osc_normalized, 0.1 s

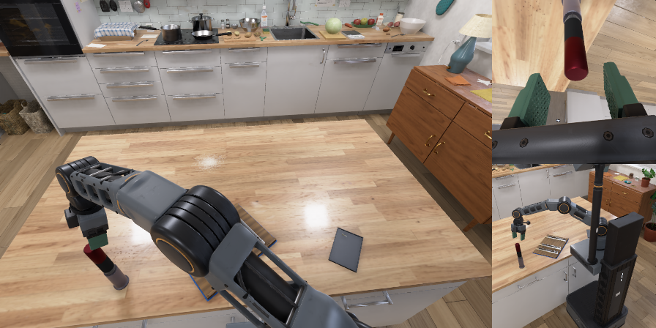R 382 525 278, -13 20 -97, -85 -53 0, 62. Base. Camera 23 161 829, 73 -5 -68, -7 -100 0

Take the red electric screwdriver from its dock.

[-0.028, 0.043, -0.011, 0.009, -0.003, -0.005, -0.32, 0.000, 0.000, 0.000]
